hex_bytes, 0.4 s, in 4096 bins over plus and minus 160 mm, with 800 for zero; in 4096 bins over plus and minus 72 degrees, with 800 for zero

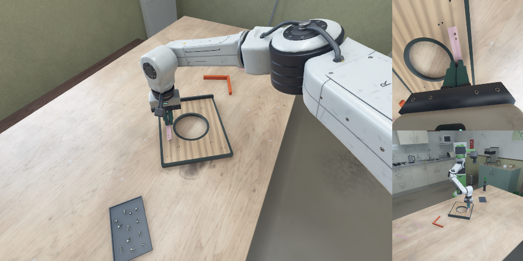R -100 481 422, 0 100 0, -98 0 -18, 6. Base. Head -25 52. Camera 548, 0 79 62, 100 0 0

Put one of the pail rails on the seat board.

7F580C8A6800800800F00800800800800800
